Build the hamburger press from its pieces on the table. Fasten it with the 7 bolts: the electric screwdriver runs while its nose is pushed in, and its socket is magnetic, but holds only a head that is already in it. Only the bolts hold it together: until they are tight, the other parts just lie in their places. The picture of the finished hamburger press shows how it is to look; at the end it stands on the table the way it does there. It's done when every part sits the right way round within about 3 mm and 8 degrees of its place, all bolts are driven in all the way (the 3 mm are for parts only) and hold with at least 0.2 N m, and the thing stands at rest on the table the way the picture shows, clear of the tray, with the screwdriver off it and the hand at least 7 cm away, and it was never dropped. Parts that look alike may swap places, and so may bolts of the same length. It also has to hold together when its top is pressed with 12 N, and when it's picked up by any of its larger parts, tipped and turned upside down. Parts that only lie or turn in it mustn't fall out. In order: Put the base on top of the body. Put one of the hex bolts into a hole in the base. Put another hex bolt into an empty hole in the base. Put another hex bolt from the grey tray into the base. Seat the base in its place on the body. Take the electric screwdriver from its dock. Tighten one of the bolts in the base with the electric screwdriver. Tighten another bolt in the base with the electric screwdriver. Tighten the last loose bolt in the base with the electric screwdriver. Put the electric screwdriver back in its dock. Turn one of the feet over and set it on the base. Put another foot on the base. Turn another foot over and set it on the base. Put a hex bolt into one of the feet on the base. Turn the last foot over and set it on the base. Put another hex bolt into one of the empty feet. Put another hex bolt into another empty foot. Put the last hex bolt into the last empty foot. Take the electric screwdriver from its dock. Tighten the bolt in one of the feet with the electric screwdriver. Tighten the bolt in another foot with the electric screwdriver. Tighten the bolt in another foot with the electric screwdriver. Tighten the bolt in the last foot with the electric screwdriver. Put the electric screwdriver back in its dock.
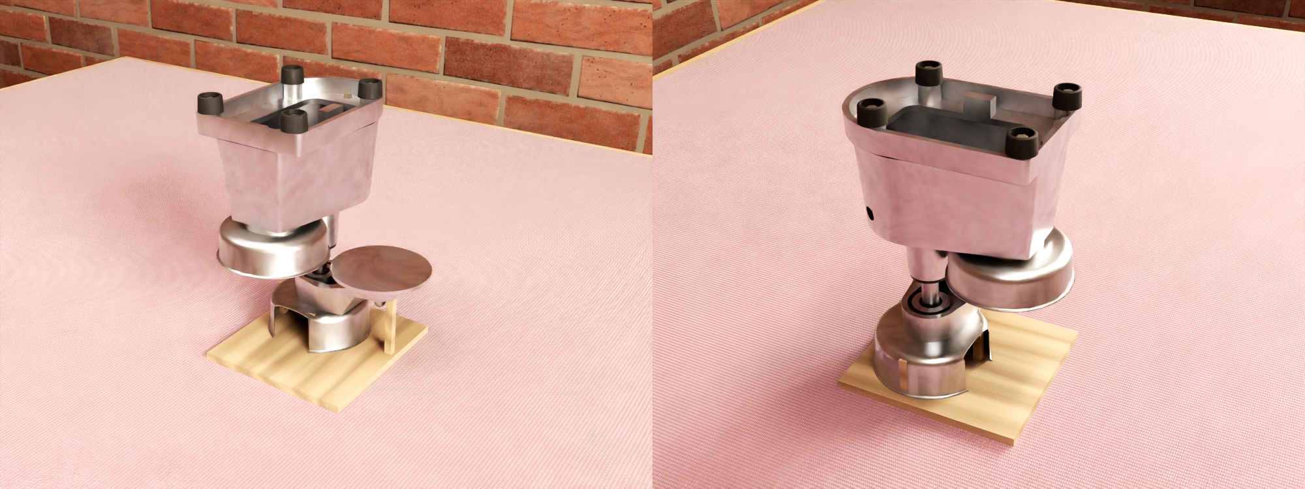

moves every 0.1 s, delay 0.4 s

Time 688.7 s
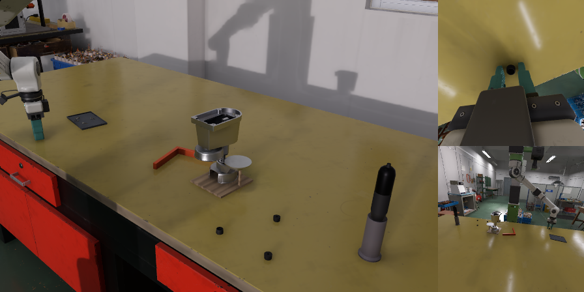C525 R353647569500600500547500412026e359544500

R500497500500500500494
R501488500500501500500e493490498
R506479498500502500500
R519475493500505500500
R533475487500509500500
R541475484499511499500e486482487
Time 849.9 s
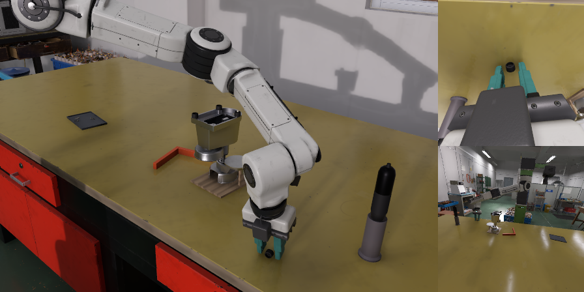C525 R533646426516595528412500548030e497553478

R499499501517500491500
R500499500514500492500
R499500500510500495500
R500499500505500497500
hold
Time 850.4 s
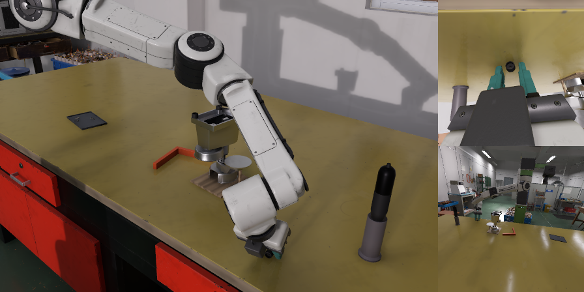C525 R534645426530578555412500548030e492553458

hold
hold
hold
hold
hold
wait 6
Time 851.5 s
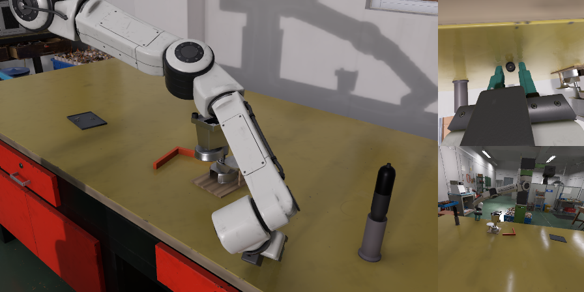C525 R534645426534571562412501548030e489555453

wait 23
R500501501
R500502502500501500481
hold
hold
hold
hold
hold
hold
hold
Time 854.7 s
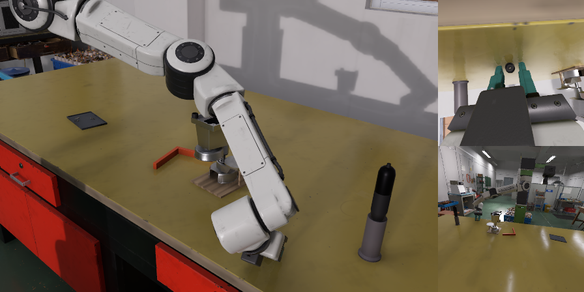C525 R534645426535571562413501549026e489555453

R500500500500500501494
R500500500497500502500
R500500500492500504500
R500500500488500506500
R500500501486500508500
R500501501485500509500
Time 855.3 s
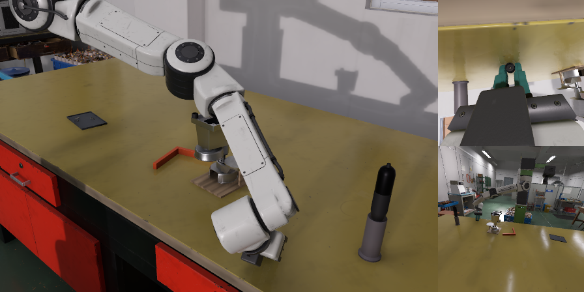C525 R534645426534571562413500549016e490555454

R500501500485500509500
R500501500485500508500e507497531
R500501500485500508500
R500501500485500508500
R499502499485500508500
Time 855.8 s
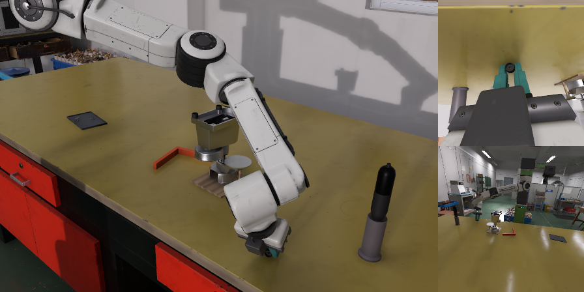C525 R534646427524587543413500549016e496553470

R499502499485500508500
R500501500485500508500
R500501500487500507500
R500501499490500505514
R500501499494500503512
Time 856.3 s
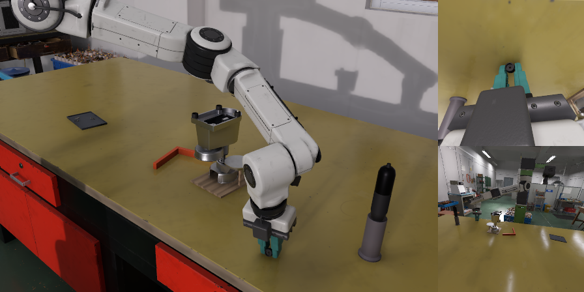C525 R533646426510598518413500549016e497555486

hold
hold
R499500500
hold
hold
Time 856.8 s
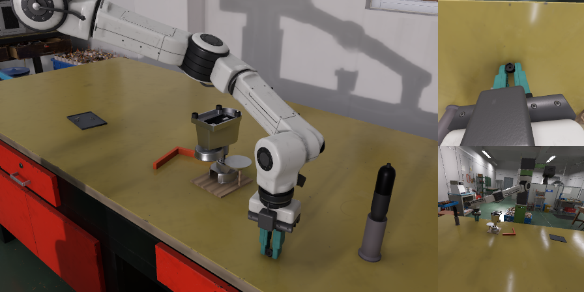C525 R534647426500600500413500549016e495559493

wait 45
R501500499
R501500499500500500483
hold
R500499500
hold
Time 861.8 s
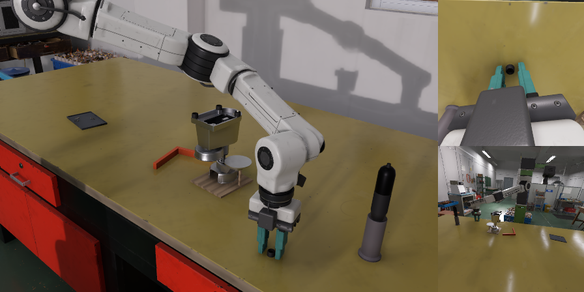C525 R534647426500600500413500549028e495559493

hold
hold
hold
hold
R500495500500500500494
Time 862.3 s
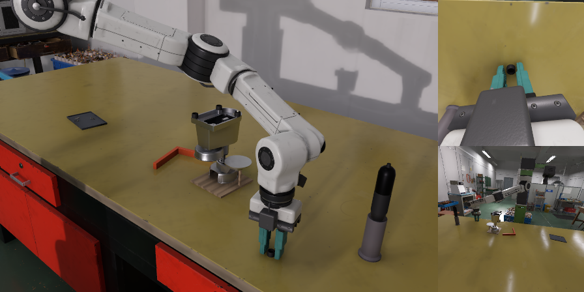C525 R534647426500600500413500549016e495559493

R500486501e503489503
R497475505500496500500
R493466513500489500500
R489463521500482501500
R487462525500479501500e500477535
R485461527501477501500
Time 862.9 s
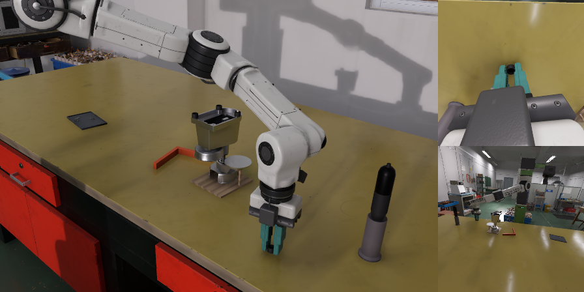C525 R533641427501600500412501547016e496555495

R484460527501477501500
R484459527500477501500
R484460528500476500500e492477534
R484461528500476500500
R483460529500476501500
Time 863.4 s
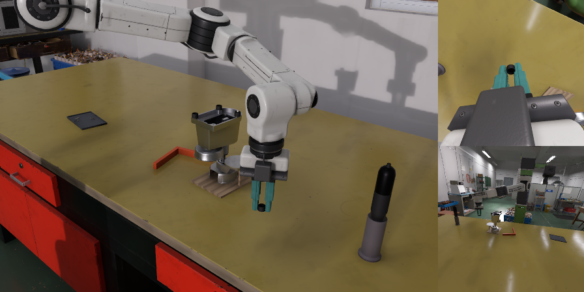C525 R527621439500600500401500511016e496544514

R483460529500476501500e486475531
R483462528501476501500
R483467529500475501500
R481474535500474501500
R478481540500474501500e472486537
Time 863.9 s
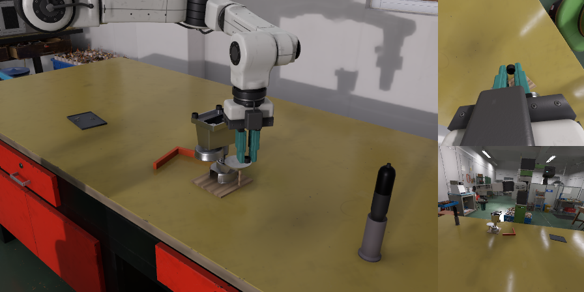C525 R518600454501600500405501468016e490532532

R476493542500474501500
R476502542500475500500
R478507540500478500500
R482513533501482501500e472504526
R489516521500489501500
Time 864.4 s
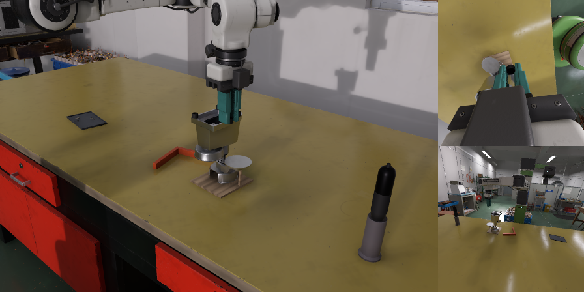C525 R507589473500600500430500429016e477524550

R495514509500495500500
hold
R500501500
R500500500
hold
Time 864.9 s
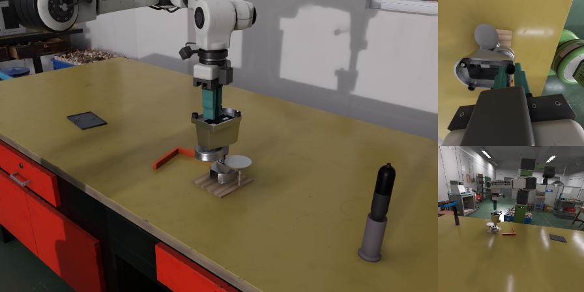C525 R500595488500600500452500412016e465527562

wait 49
R501502500
R501505500
R501506500
R501505500
R501503500
R500502500500500500515
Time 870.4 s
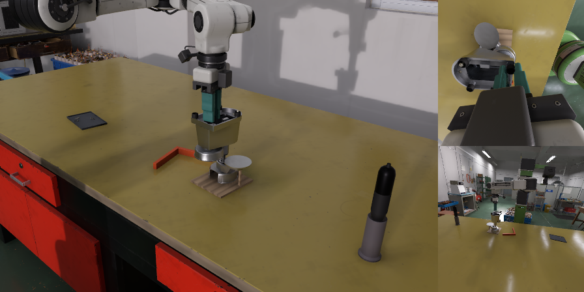C525 R500596488500600500452500412016e465528562

R500501500500500500508
hold
hold
hold
hold
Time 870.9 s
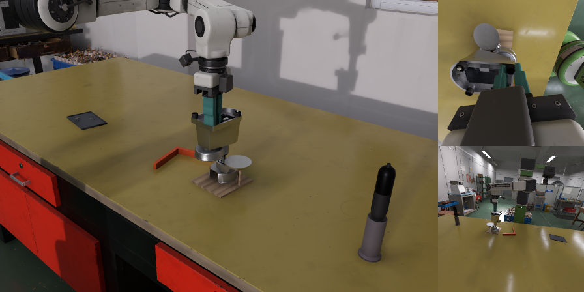C525 R500598488500600500452500412016e465530562

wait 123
R500495499
R500486499
R500478500
R500475501
R500480500
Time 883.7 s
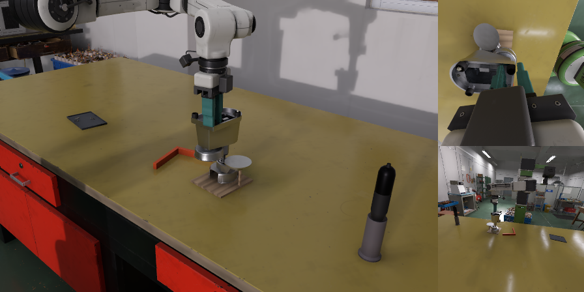C525 R500598488500600500452500412024e465529562

R500490499
hold
R500500500
hold
hold
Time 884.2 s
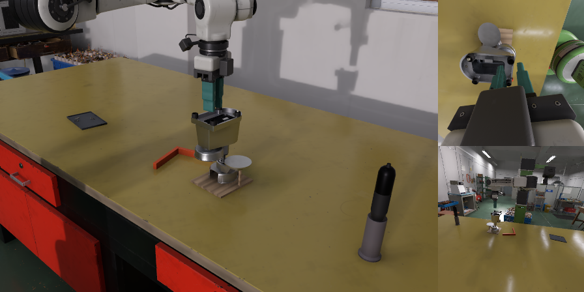C525 R501588488500600500452500412024e465524562

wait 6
B500502500
B500508500
B500516500
B500524500
B500532500
B500540499
B500547499
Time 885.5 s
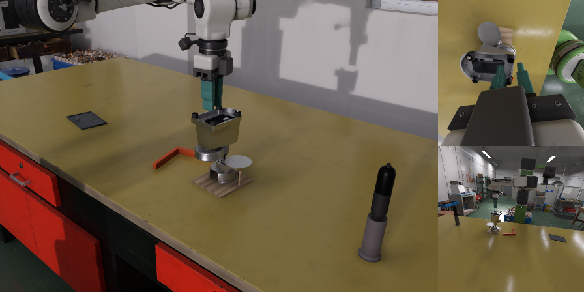C525 R499588489500600500452500412024e462524564

B500552500
B501556500
B501559499
B500561499
B500562500
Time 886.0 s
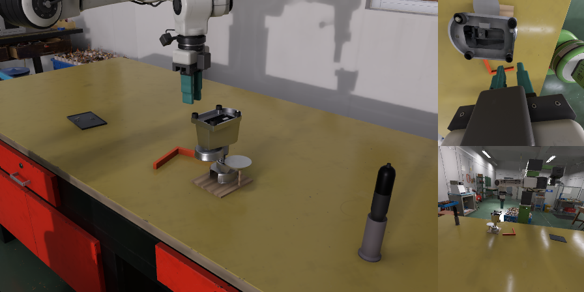C525 R483588504500600500452500412024e445524580

B500560500
B500557500
B500554500
B500549500
B500542500
